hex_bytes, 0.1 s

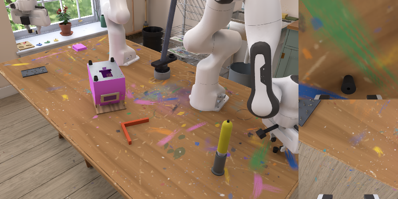R -584 407 1281, 0 100 -1, 96 0 -29, 36. L 508 687 758, 0 100 0, -23 0 97, 42. Camera 735, 0 54 84, 100 0 0

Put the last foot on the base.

8008008008008008008DA80780683180080080078B
